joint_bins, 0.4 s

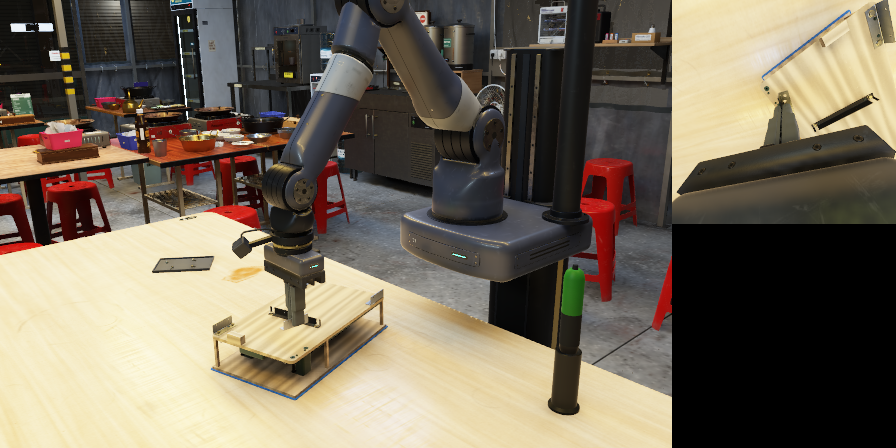R joints -3 51 91 0 38 2, 505 23 885, 0 0 -100, 2 -100 0, 0. Torso joints 588. Base. Camera 1016 822 1332, -57 -77 -29, -79 61 -3

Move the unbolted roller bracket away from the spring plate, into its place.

124 134 121 126 129 78 7 128 128 128 128
